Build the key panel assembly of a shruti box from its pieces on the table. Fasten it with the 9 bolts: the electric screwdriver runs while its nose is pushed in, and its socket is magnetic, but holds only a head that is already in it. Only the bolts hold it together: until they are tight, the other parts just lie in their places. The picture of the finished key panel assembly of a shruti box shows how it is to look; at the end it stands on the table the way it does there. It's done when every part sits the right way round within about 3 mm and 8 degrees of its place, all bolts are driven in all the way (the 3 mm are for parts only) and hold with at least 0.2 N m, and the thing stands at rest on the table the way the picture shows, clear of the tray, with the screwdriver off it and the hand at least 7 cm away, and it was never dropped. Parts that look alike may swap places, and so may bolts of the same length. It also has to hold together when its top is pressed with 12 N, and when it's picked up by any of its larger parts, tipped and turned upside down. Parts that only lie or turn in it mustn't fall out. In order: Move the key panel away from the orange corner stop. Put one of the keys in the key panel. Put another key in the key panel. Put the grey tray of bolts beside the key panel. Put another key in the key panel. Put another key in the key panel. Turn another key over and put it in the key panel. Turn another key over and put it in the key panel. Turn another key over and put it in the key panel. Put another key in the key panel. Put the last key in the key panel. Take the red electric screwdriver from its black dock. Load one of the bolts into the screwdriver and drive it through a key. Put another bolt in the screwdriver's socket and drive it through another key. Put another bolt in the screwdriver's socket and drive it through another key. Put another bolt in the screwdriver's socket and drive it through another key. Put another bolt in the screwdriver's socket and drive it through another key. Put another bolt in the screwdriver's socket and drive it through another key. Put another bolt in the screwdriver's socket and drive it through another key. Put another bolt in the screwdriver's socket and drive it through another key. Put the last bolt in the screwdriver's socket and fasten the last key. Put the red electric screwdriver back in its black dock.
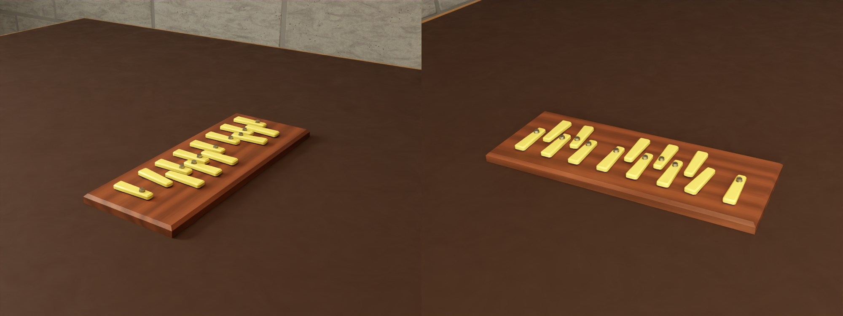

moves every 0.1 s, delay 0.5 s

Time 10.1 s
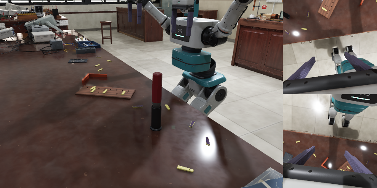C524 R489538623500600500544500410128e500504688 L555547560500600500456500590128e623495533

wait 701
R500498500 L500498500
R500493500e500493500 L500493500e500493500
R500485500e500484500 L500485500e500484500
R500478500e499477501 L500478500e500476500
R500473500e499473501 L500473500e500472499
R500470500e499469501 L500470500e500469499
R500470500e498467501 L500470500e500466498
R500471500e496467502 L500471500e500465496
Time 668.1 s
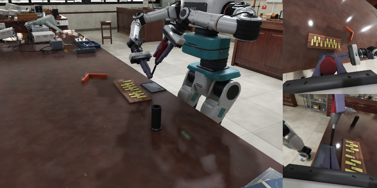C524 R515607549540562433414500448002e497536664 L521575534450583523455452575033e598525457

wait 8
L500500500
L500501501
L499502502
L499502503
L499501502
L499501501
hold
L500500501
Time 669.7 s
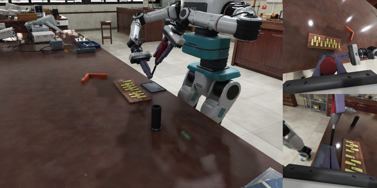C524 R515607549540562433414500448002e497536664 L521576534450583523455452575033e598526457

hold
L500500501
hold
hold
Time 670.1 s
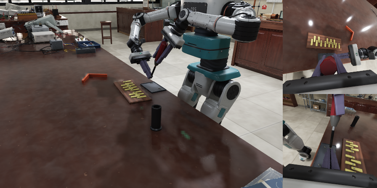C524 R515607549540562433414500448002e497536664 L521577534450583522455452575033e597526457

hold
hold
hold
hold
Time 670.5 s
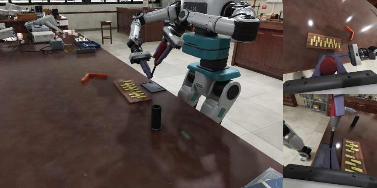C524 R515607549540562433414500448002e497536664 L520577535450583523455452575033e596527458

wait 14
L500500501
L499502502
L499504502
L499504502
L499504502
L499504502
L499504502
hold
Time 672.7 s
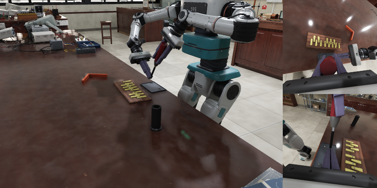C524 R514607550540562433414500448002e497536664 L520578535450584522455453575033e596527458

hold
R501495497498500499500
L501501501
R501496498 L501500500
